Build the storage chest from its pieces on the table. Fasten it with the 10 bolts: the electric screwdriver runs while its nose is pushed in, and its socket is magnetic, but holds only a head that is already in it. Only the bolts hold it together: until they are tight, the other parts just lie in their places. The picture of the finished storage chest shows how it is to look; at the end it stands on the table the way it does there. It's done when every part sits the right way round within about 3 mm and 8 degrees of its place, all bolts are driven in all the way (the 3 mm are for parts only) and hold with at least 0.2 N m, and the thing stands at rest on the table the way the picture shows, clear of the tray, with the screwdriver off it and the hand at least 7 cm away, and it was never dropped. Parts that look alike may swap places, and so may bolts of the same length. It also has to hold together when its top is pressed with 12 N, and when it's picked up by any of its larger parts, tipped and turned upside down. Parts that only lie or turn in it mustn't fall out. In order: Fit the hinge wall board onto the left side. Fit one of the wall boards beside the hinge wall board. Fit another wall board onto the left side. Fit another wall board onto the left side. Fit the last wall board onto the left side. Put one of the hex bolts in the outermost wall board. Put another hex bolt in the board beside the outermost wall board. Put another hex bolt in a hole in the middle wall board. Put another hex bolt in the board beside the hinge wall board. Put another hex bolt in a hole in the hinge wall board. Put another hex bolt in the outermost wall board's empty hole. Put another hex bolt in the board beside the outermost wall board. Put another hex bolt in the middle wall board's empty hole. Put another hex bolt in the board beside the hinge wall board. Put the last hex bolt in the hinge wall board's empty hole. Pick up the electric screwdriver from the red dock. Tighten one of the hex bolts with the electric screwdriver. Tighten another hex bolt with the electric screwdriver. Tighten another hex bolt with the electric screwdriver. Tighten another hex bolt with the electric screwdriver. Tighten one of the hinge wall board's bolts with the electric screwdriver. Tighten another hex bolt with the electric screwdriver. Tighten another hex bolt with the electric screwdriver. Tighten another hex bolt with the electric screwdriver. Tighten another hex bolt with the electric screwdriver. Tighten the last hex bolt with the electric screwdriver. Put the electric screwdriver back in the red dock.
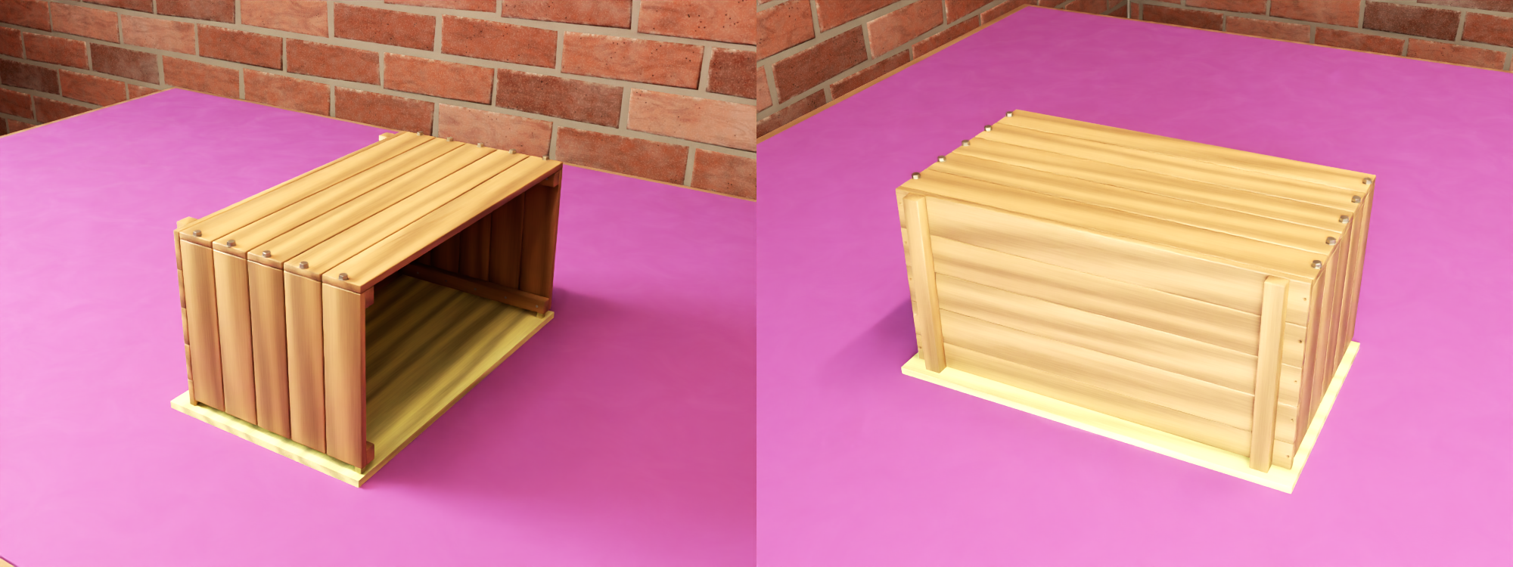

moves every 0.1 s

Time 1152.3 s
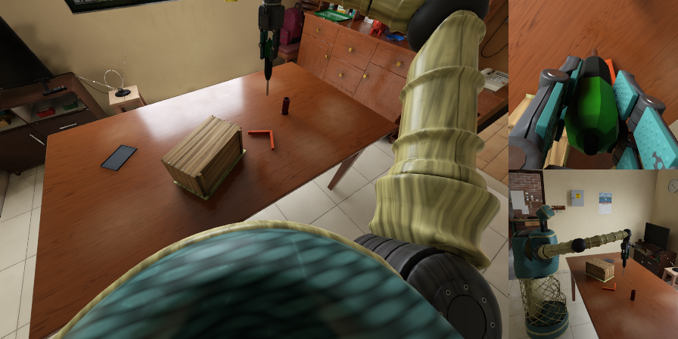C555 R514578446500600501585500448031e599530362 E484554

R460495463e493494500
R459496463
R459498463e489493502
R459497462
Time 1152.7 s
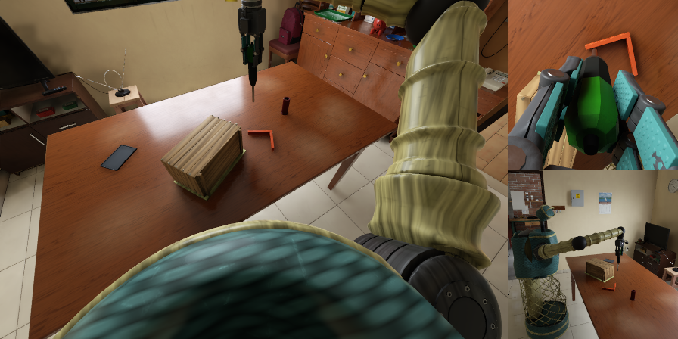C555 R497577431500600501585500448031e596527362 E484554

R459497462e486492503
R459498463
R459500465e481494504
R460500465
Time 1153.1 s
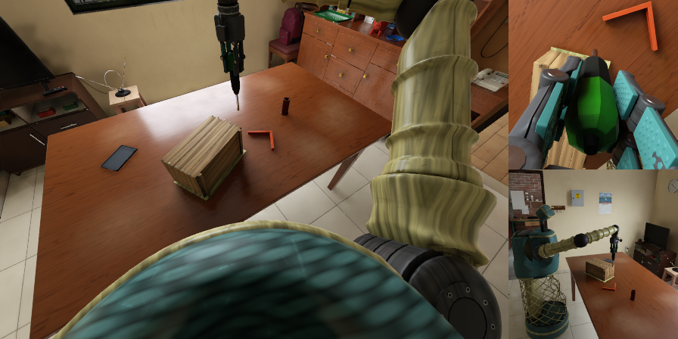C555 R482577417500600501585500448031e589524363 E483554

R461499463e479493502
R461497462
R461498463e476492502
R460499464
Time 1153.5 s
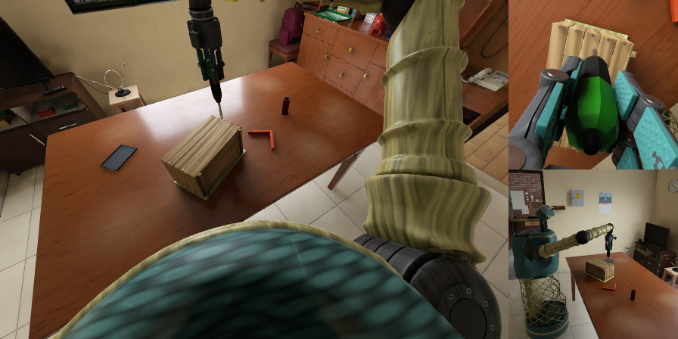C555 R465576401500600501585500448031e580520364 E483554

R459500465e471493503
R459500463
R458500461e467492501
R459499462
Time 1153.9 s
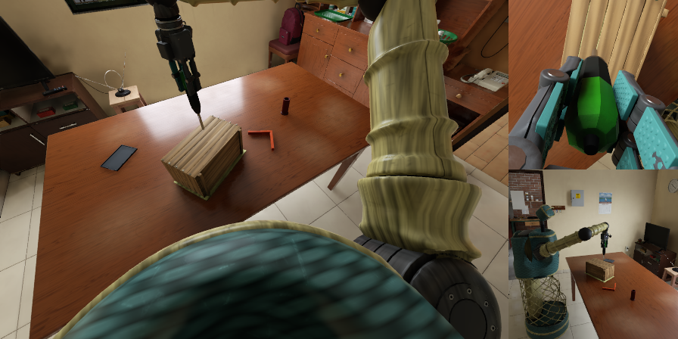C555 R446577383500600501585500448031e566516364 E483554

R461498464e467493499
R463498464
R463499464e466493497
R463498465
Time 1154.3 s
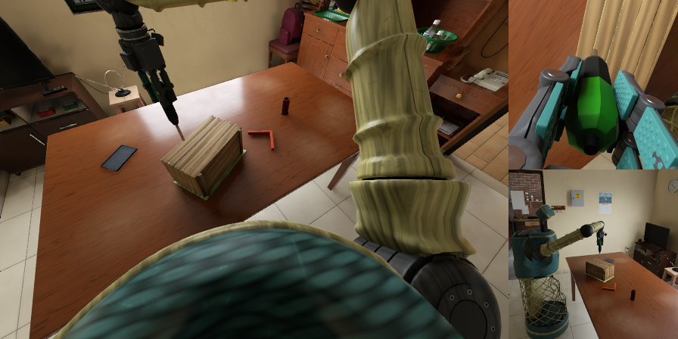C555 R431577369500600501585500448031e551513363 E483554

R463499467e465495495
R469501472
R476505478
R484504485
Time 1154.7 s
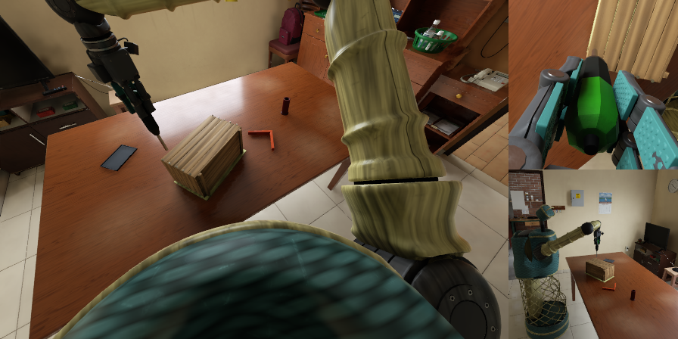C555 R417579356500600500585500448031e538510361 E483554

R489503489e490503500
R494502493
R497502497
R499500499499500500500
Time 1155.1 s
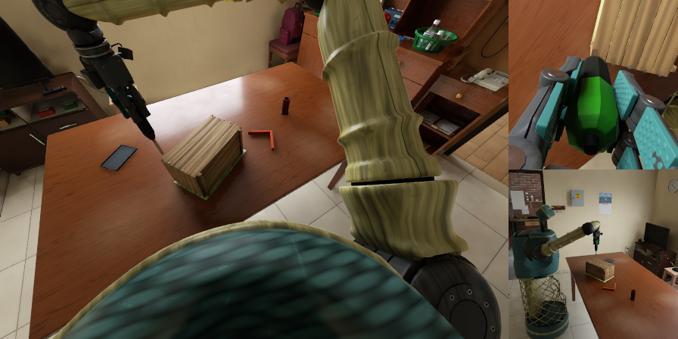C555 R415580354500600500585500448031e534511361 E483554

hold
hold
hold
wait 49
R501499496
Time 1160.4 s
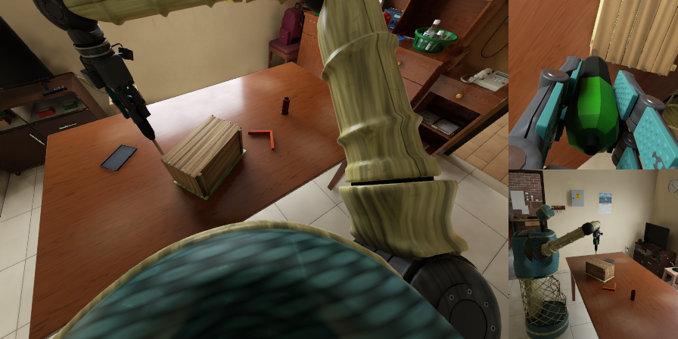C555 R415580354500600500585500448031e534512361 E483554

R502500491501500501500
R503501488
R502502489500500501500
R500502492500500501500
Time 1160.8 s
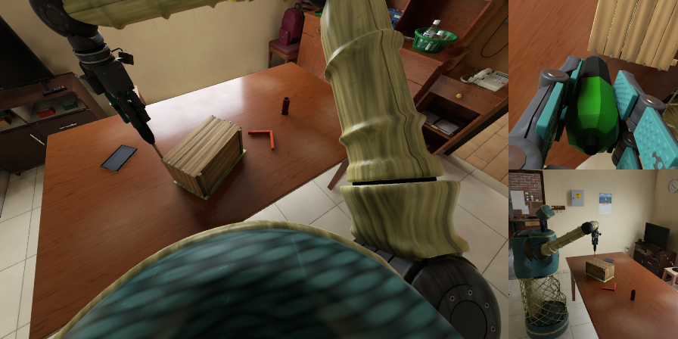C555 R416581350498600500585501448031e535510360 E483554

R500503496
R500502498
R500502499
R500502500
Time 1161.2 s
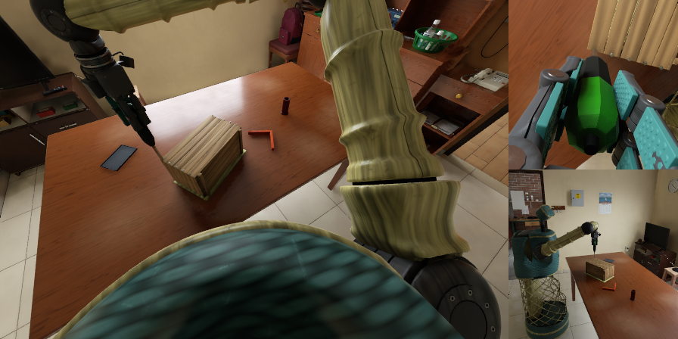C555 R416583349498600501585502448031e535510360 E483554

R500504500e500505503
R500506500
R499506500
R500506500
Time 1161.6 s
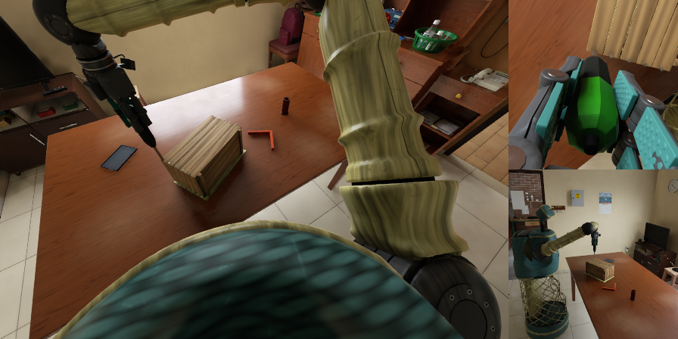C555 R416584349499600501585501448031e535511361 E483554

hold
hold
R499504500
hold
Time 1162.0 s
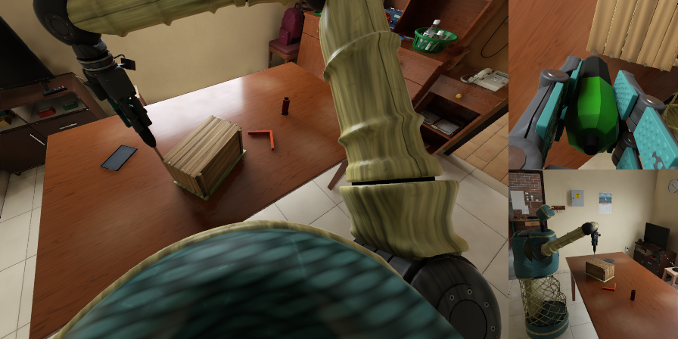C555 R416584349499600501585501448031e535511361 E483554

hold
hold
hold
hold
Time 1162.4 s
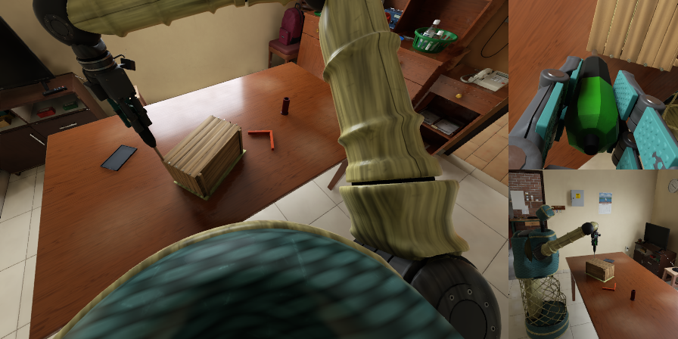C555 R416584349499600501585501448031e535511361 E483554

R499504500
hold
R499504501
R500504501
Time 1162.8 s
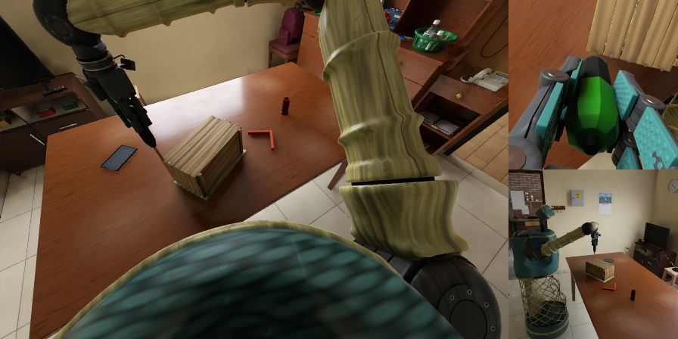C555 R415584349499600501585501448031e534511361 E483554

R500504500
hold
R499505500
hold
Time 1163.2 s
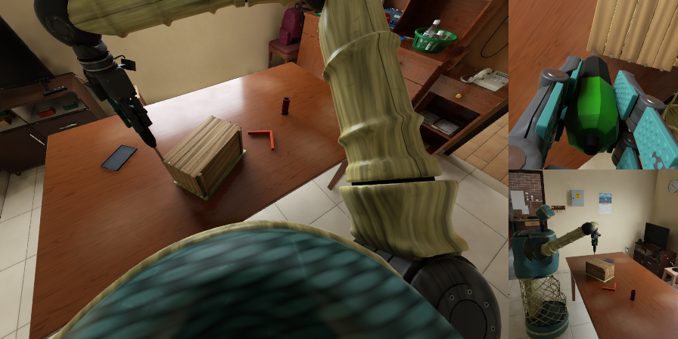C555 R416585349499600501585501448031e535511361 E483554

hold
hold
R499504500
hold
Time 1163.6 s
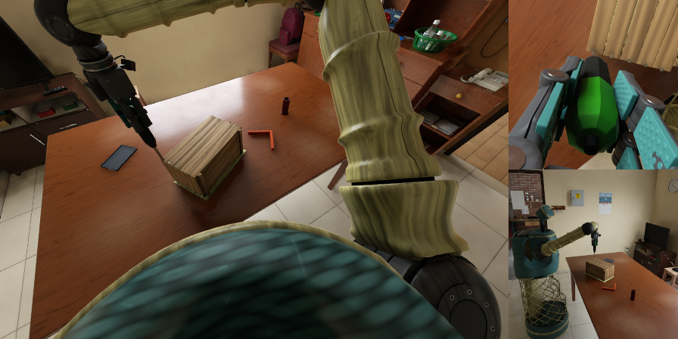C555 R415585349499600501585501448031e534511361 E483554

R500504500
R500504500
R500505500
hold
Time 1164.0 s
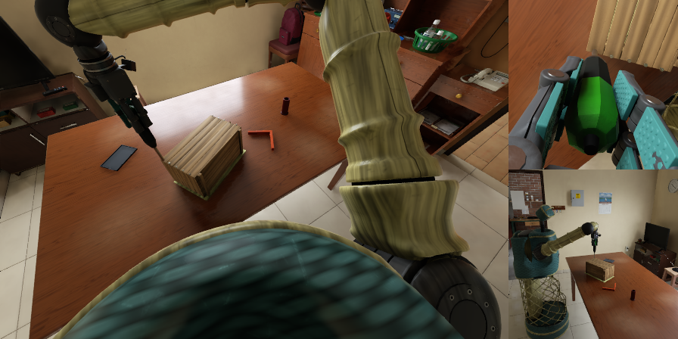C555 R416585349499600501585502448031e535511361 E483554

hold
hold
R500504500
hold
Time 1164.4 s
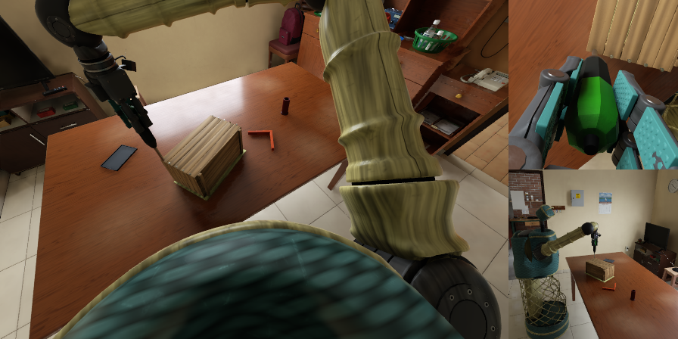C555 R416585349499600501585502448031e535511361 E483554

hold
hold
R500504500
hold
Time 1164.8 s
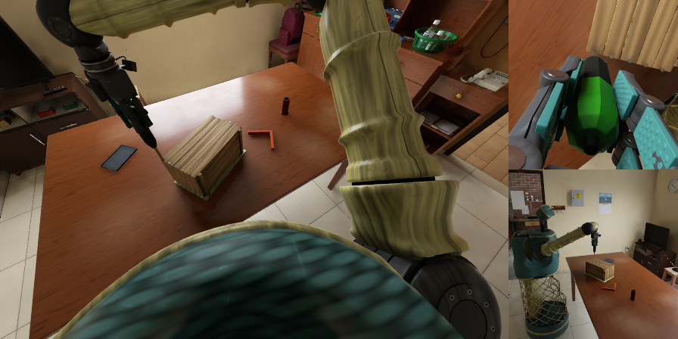C555 R416585349499600501585502448031e535511361 E483554

R500504500
R499504499
hold
hold
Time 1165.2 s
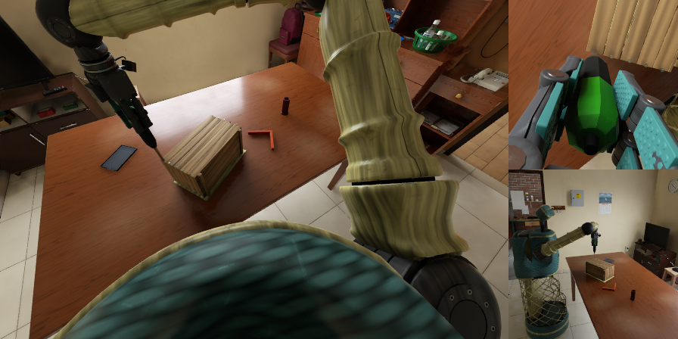C555 R416585349499600501585502448031e535511361 E483554

hold
hold
hold
hold
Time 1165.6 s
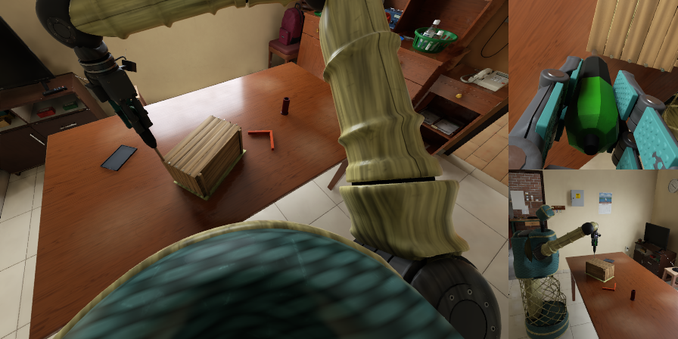C555 R416585349499600501585502448031e535511361 E483554

hold
hold
hold
R499504500
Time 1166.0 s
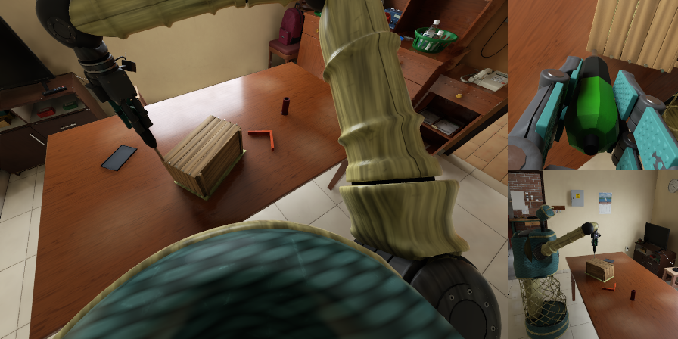C555 R416585349499600501585502448031e535511361 E483554

hold
hold
hold
R500504500
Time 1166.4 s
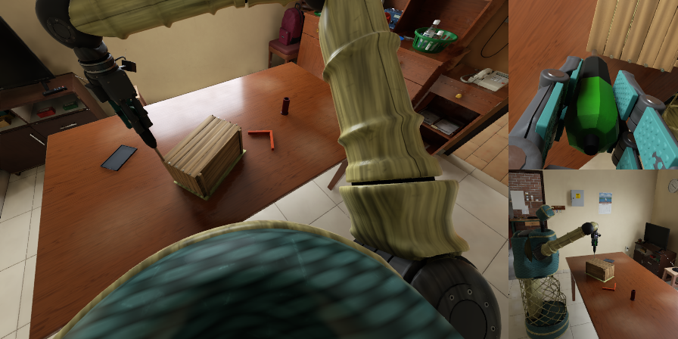C555 R416585349499600501585501448031e535511361 E483554

hold
hold
hold
hold
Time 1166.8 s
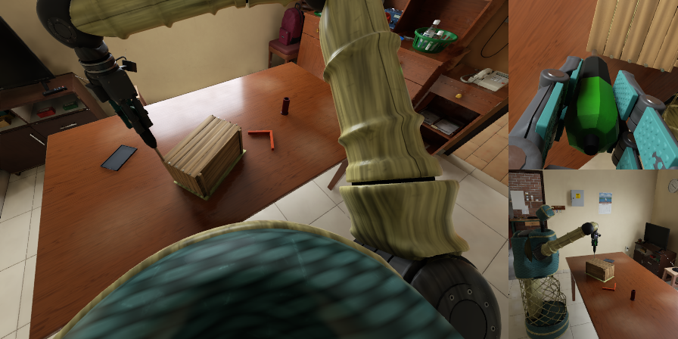C555 R416585349499600501585502448031e535511361 E483554

R499503500
R499500500
R500497499
R500492499e502500501
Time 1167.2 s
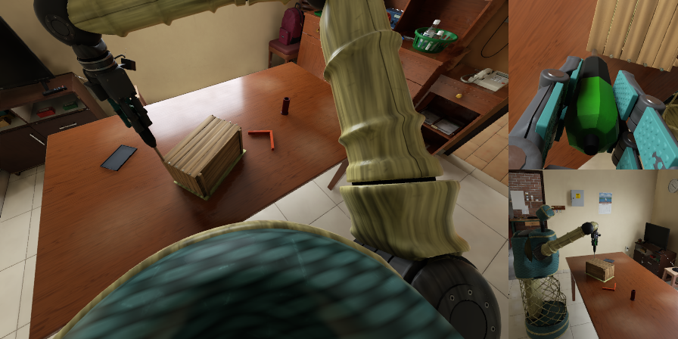C555 R416584349499600501585502448031e535511361 E483554

R500489499
R500488499
R500491500
R500495500
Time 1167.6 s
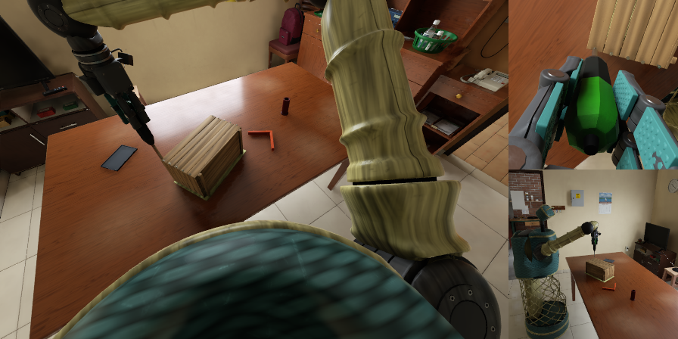C555 R416581349498600501585502448031e536510360 E483554

hold
hold
R500498499
hold
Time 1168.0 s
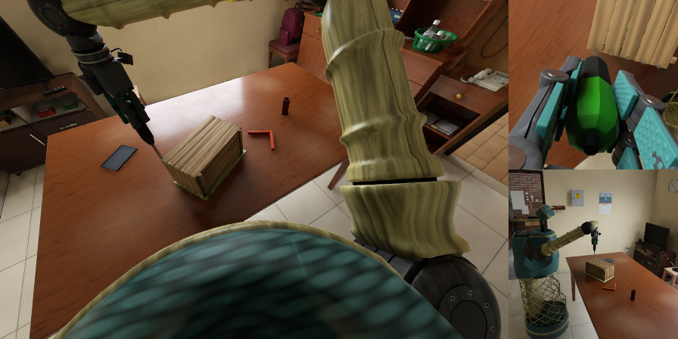C555 R416581349498600501585502448031e536510360 E483554

hold
hold
hold
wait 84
R504499498
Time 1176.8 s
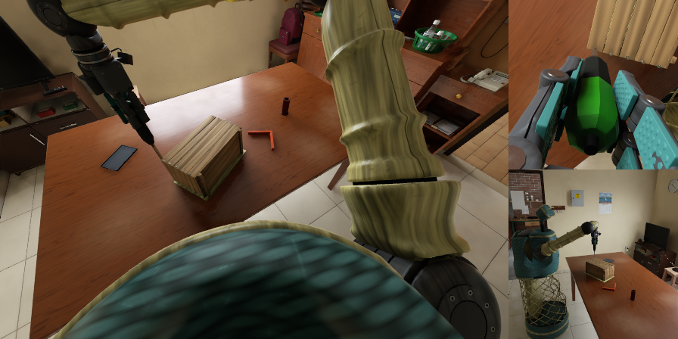C555 R416581349498600501585502448031e536510360 E483554

R509500495
R514499493
R516499492e514499501
R513499493
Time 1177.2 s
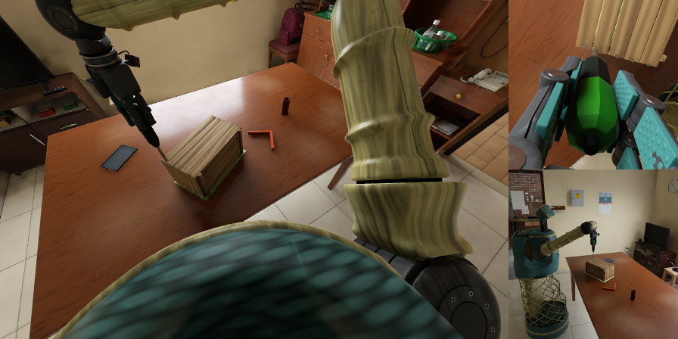C555 R421581347498600501585502448031e541509360 E483554

R507501495
R502501498
R500502499
R499503500
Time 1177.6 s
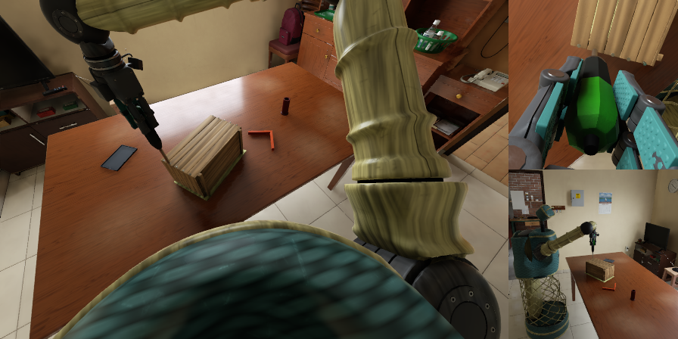C555 R423583345498600501585502448031e542509360 E484554

R500503501
R500504501
R500507500
R500507499
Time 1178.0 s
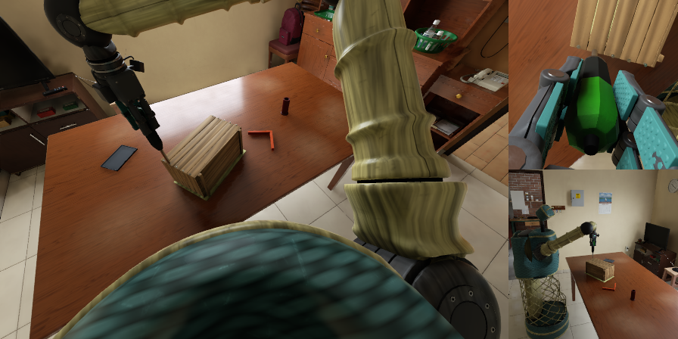C555 R423584346498600500585501448031e542509361 E483554

R500507499e500505502
hold
hold
hold
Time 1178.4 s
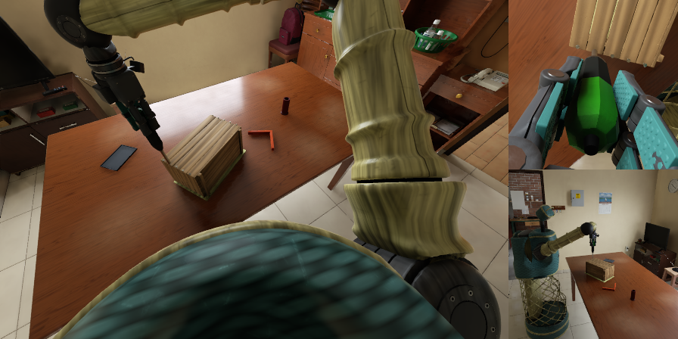C555 R423584345499600500585501448031e542510361 E483554

hold
hold
hold
hold
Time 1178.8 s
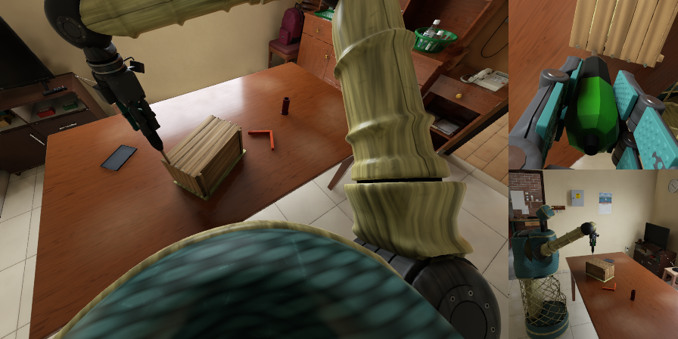C555 R423584345499600500585501448031e542510361 E483554

hold
hold
R499504500
R499505500
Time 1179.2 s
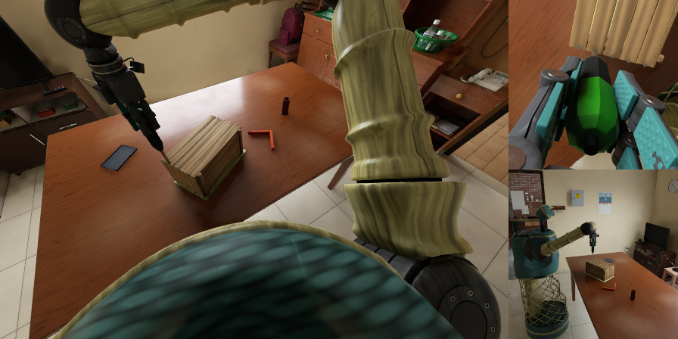C555 R423584345499600501585501448031e541510361 E483554

hold
hold
R499505500
hold
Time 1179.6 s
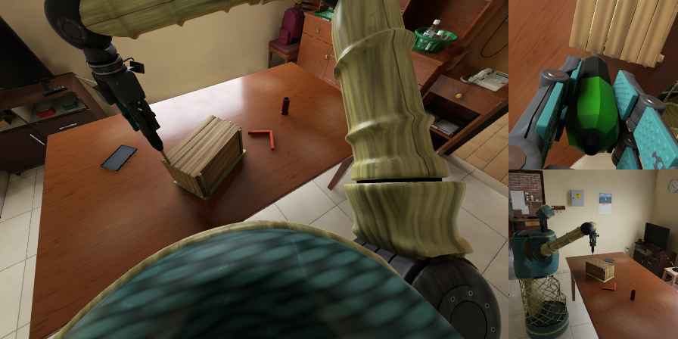C555 R423584345499600501585501448031e541510361 E483554

hold
R500505500
hold
R499505500
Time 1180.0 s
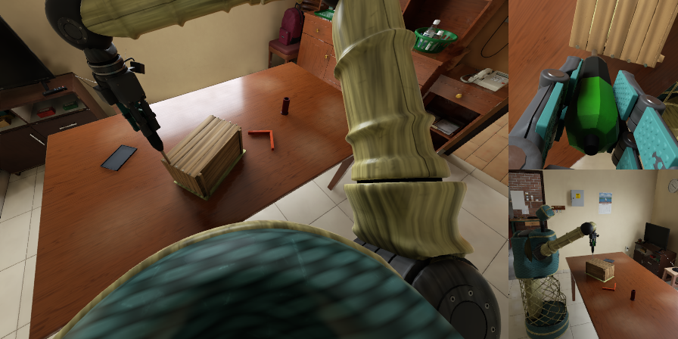C555 R423584345499600501585502448031e542510361 E483554

R499505500
hold
hold
hold
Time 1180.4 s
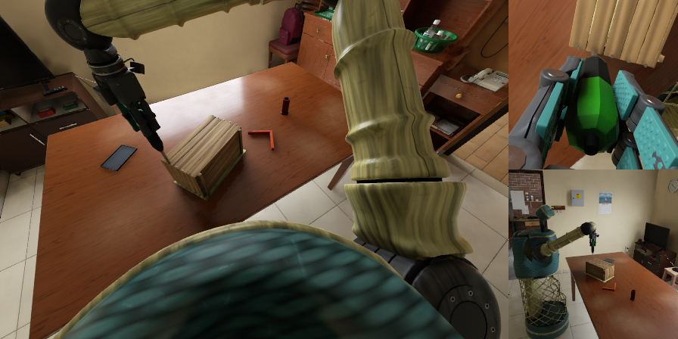C555 R423585345499600501585502448031e541510361 E483554

R500505501
hold
hold
R499505500
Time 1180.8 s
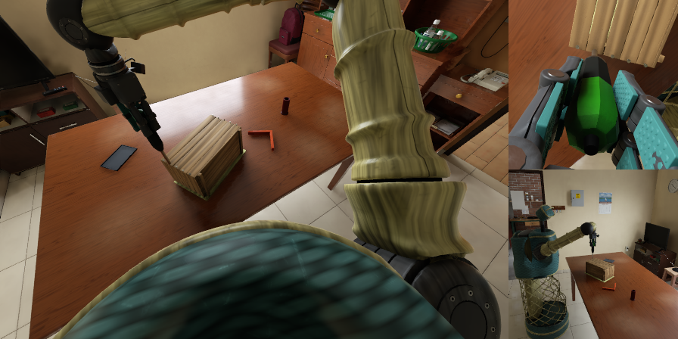C555 R423585345498600501585502448031e542510361 E483554

hold
hold
hold
R499505500
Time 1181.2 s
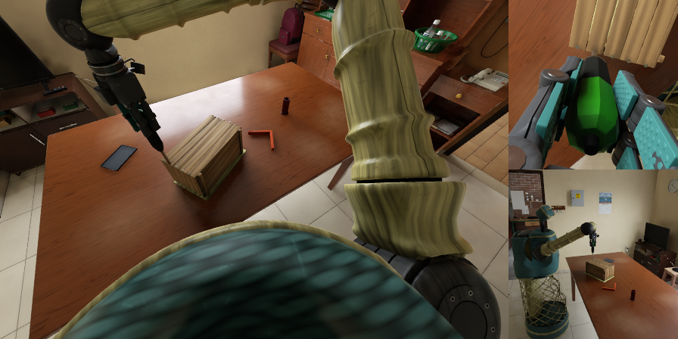C555 R423585345499600501585501448031e541510361 E483554

hold
R499506500
hold
hold
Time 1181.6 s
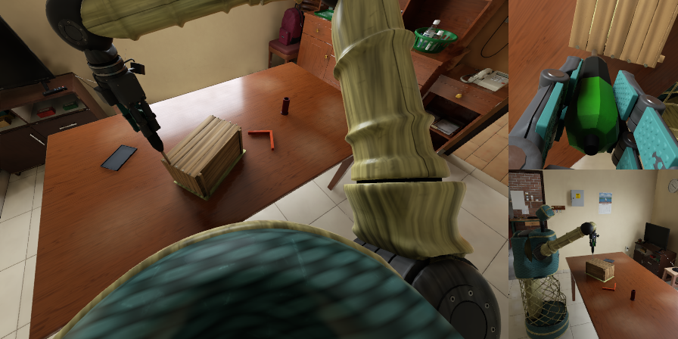C555 R423585345499600501585501448031e541510361 E483554

R499505500
hold
hold
hold
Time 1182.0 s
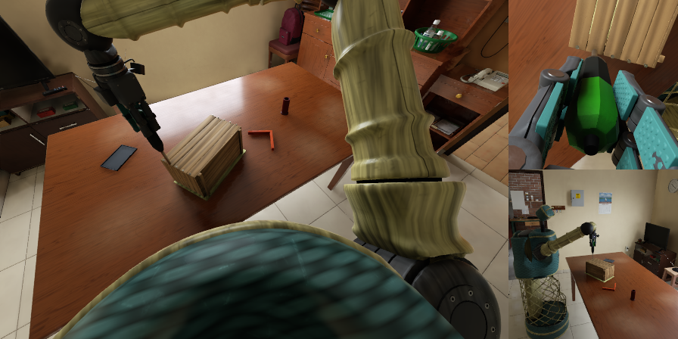C555 R423585345499600501585501448031e541510361 E483554

hold
hold
hold
hold
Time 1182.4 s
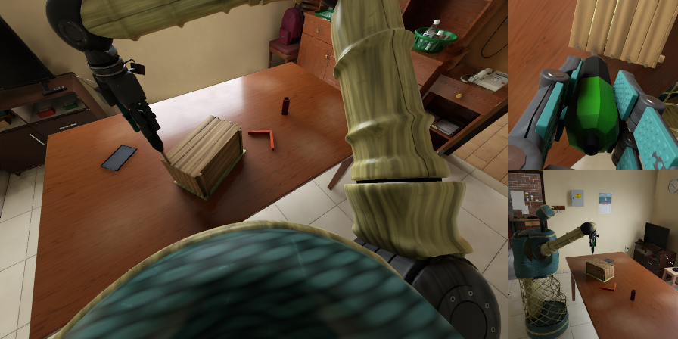C555 R423585345499600501585501448031e541510361 E483554

R500504500
R500505500
hold
hold
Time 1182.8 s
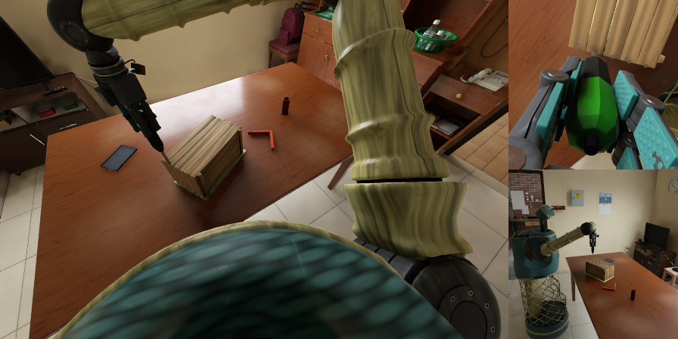C555 R423585345499600501585502448031e541510361 E483554

hold
hold
hold
hold
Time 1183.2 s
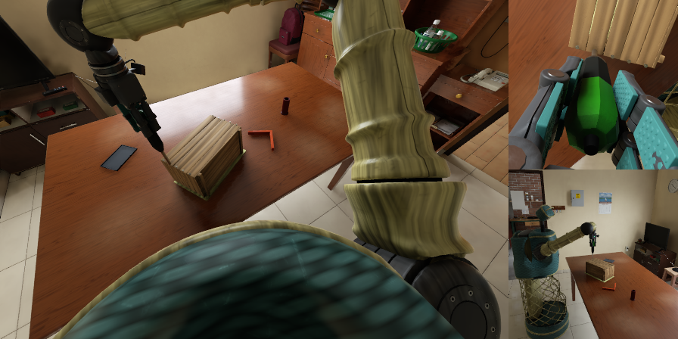C555 R423585345499600501585502448031e541510361 E483554

hold
hold
R499504500
R499502500
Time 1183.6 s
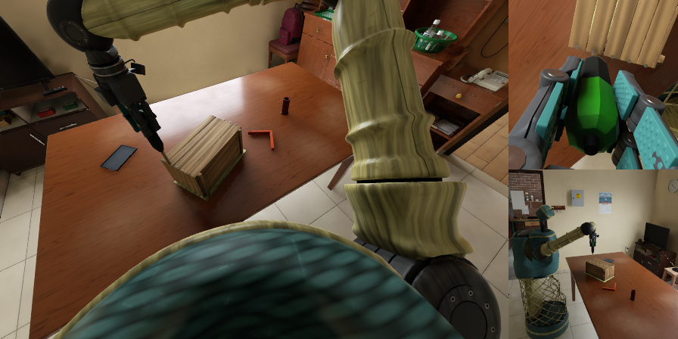C555 R423585345499600501585501448031e541510361 E483554

R500499500
R500493500e502500501
R500489500
R499489500
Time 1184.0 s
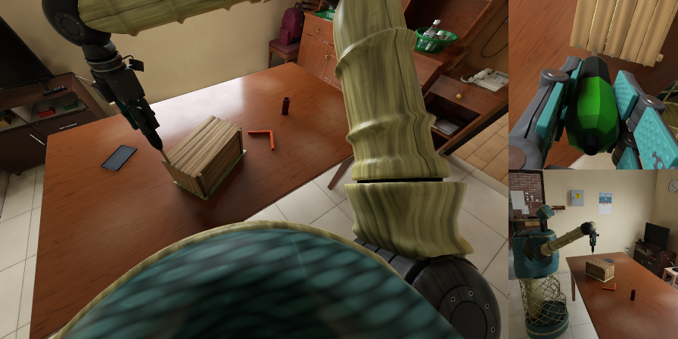C555 R423582345498600501585502448031e542510361 E484554

R500491500
R500495499
hold
hold
